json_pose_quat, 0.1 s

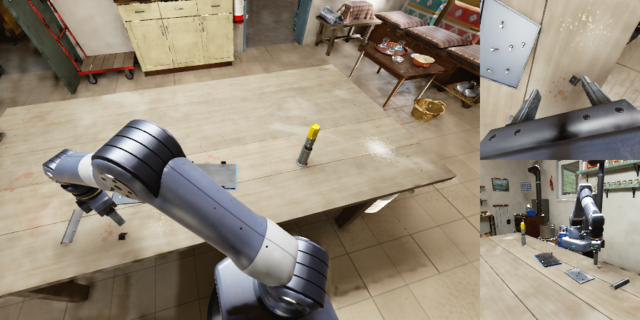R 376 459 74, -12 -4 -99, -80 -59 12, 76. Base. Camera 14 136 689, 60 -16 -78, -25 -97 0
{"arm": {"position": [0.376, 0.459, 0.074], "rotation": [0.044, 0.889, -0.453, -0.045], "gripper": 0.076}, "base": [0.000, 0.000, 0.000]}

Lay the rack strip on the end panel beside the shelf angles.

{"arm": {"position": [0.373, 0.485, 0.075], "rotation": [0.042, 0.940, -0.337, 0.006], "gripper": 0.079}}
